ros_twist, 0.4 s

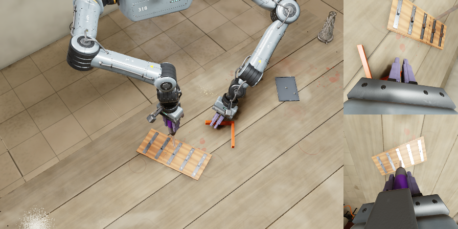R 471 -85 230, 0 0 -100, 82 57 0, 33. L 426 114 79, 12 -52 -85, -67 -67 32, 10. Base. Camera 1356 -250 1563, -57 11 -81, 28 96 -7

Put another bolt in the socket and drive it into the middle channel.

right_twist: {linear: {x: -0.050, y: 0.053, z: -0.037}, angular: {x: -0.01, y: 0.00, z: -1.49}}
right_gripper: {position: 0.000}
left_twist: {linear: {x: -0.078, y: 0.221, z: -0.006}, angular: {x: 0.19, y: 0.48, z: 0.52}}
left_gripper: {position: 0.010}
cmd_vel: {linear: {x: 0.000, y: 0.000}, angular: {z: 0.000}}
